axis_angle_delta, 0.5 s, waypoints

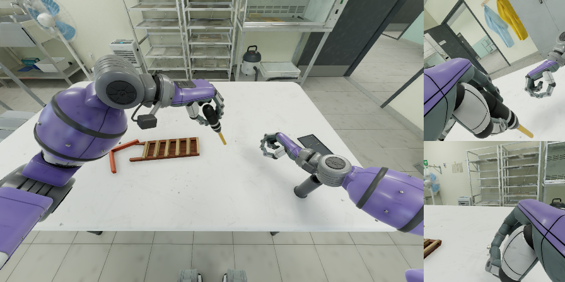R 497 -189 871, 27 68 -68, 93 1 37, 0, tips 18 38 106, 19 51 107, 7 43 70, -10 41 62. L 467 -2 1050, 20 -35 -92, -44 80 -40, 22, tips 15 -24 124, 24 -62 125, 6 -61 126, -10 -43 56. Base. Head 0 50. Camera 164 0 1307, 64 0 -77, 0 -100 0

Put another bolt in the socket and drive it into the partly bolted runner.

right position: -0.4 9.5 0.0; rotation: 0.86 -0.25 -0.45 19.8; thumb: 0.0 0.1 0.0; index: 0.1 -0.1 -0.1; middle: 0.0 0.0 0.0; ring: 0.0 0.0 0.0
left position: 0.0 0.0 0.1; rotation: -0.54 -0.83 0.15 0.1; gripper: 0.7; thumb: 0.1 -2.2 -0.6; index: -0.2 1.0 -0.3; middle: -0.1 1.1 -0.5; ring: 0.0 0.0 0.0
